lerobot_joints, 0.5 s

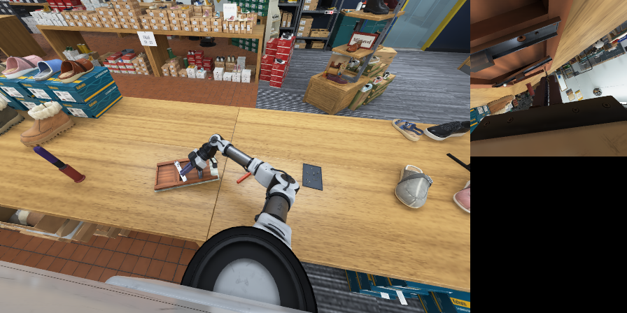R joints 27 59 -89 84 -60 73 -69, 631 328 73, -55 68 -48, -83 -52 21, 5. Torso joints 676. Base. Head 9 50. Camera 246 12 704, 64 10 -77, 16 -99 0
{"j1.pos": 27.0, "j2.pos": 59.5, "j3.pos": -89.0, "j4.pos": 83.5, "j5.pos": -59.9, "j6.pos": 72.8, "j7.pos": -69.3, "grip.pos": 4, "t1.pos": 676.4, "forward.pos": 0.0, "left.pos": 0.0, "turn_left.pos": 0.0, "pan.pos": 9.0, "tilt.pos": 49.9}

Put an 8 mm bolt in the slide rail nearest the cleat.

{"j1.pos": 41.6, "j2.pos": 69.1, "j3.pos": -95.6, "j4.pos": 93.1, "j5.pos": -61.8, "j6.pos": 76.4, "j7.pos": -48.3, "grip.pos": 0, "t1.pos": 676.4, "forward.pos": 0.0, "left.pos": 0.2, "turn_left.pos": 0.0, "pan.pos": 8.9, "tilt.pos": 49.9}
